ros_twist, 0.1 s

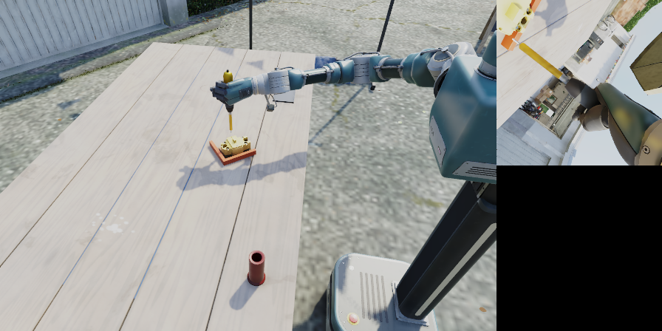R 735 -239 985, 94 -34 -5, 33 94 -13, 0, tips 10 51 119, 20 37 118, 7 40 72, -10 40 71, -22 38 68. Base. Camera 422 677 1538, 15 -71 -69, -98 -20 -1

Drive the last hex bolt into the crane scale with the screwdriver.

twist: {linear: {x: -0.005, y: -0.012, z: -0.039}, angular: {x: 0.00, y: 0.00, z: 0.00}}
gripper: {position: 0.000}
thumb: {thumb_x: 0.000, thumb_y: 0.000, thumb_z: 0.000}
index: {index_x: 0.000, index_y: 0.000, index_z: 0.000}
middle: {middle_x: 0.000, middle_y: 0.000, middle_z: 0.000}
ring: {ring_x: 0.000, ring_y: 0.000, ring_z: 0.000}
little: {little_x: 0.000, little_y: 0.000, little_z: 0.000}
cmd_vel: {linear: {x: 0.000, y: 0.000}, angular: {z: 0.00}}
